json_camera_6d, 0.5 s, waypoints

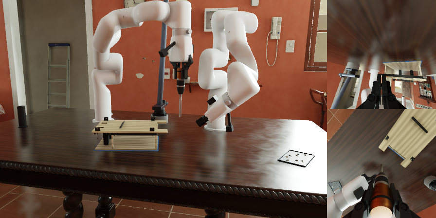R 73 -149 1120, 0 98 19, -61 -15 78, 34. L 170 53 1178, -63 54 55, -49 27 -83, 2. Camera 386, 1 -98 -19
{"right": {"position": [0.073, -0.149, 1.120], "rotation": [-0.796, 0.111, -0.595, -0.605, -0.149, 0.782], "gripper": 0.034}, "left": {"position": [0.170, 0.053, 1.178], "rotation": [0.598, 0.796, -0.098, -0.493, 0.268, -0.828], "gripper": 0.002}}

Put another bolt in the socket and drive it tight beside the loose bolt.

{"right": {"position": [0.073, -0.150, 1.120], "rotation": [-0.796, 0.111, -0.595, -0.605, -0.148, 0.782], "gripper": 0.024}, "left": {"position": [0.118, 0.042, 1.199], "rotation": [0.426, 0.899, -0.100, -0.538, 0.163, -0.827], "gripper": 0.000}}
